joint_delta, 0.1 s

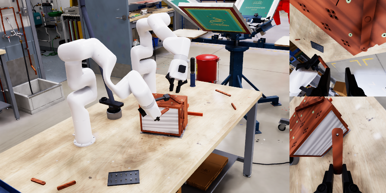R joints -3 3 2 120 38 75 -79, 484 -204 217, -18 60 -78, 84 -32 -45, 16. L joints 24 -3 6 118 36 48 -26, 485 -6 298, 9 -55 -83, 60 70 -40, 30. Camera 1299 -1315 907, -57 73 -39, 80 59 -7

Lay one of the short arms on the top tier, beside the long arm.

R490456494540595551495484 L501477483540653483360500
